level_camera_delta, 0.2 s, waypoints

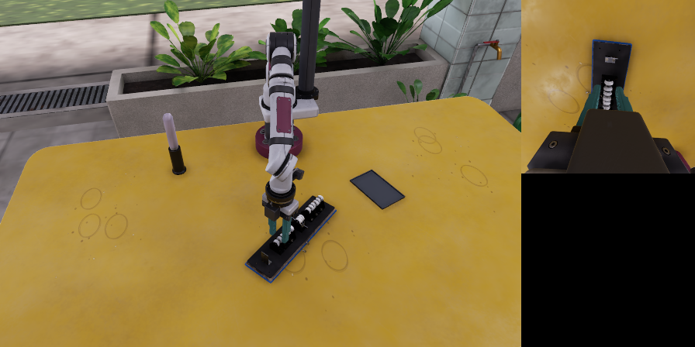R 30 778 609, -1 100 1, -77 -1 64, 29. Camera 860, -2 68 73, 100 2 0

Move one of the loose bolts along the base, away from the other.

R507496501500514500500
